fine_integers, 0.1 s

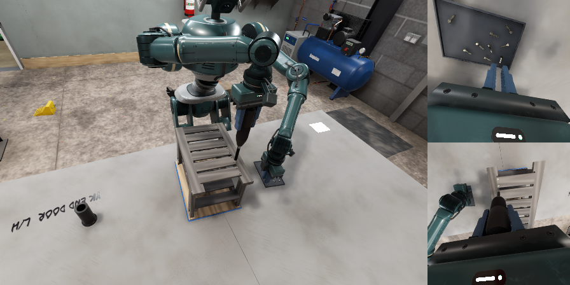R 546 -128 380, 0 0 -100, 0 -100 0, 37. L 551 64 31, 0 1 -100, 98 -20 0, 12. Base. Camera 914 -435 735, -63 36 -69, 41 90 10
54642,-12773,37959,31367,38,2,3680,55126,6390,3075,-24265,-19907,-137,1215,0,0,0

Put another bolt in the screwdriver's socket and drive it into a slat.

54204,-12674,37780,31390,44,19,47,55105,6390,3100,-24263,-19907,-134,1215,0,-11,0
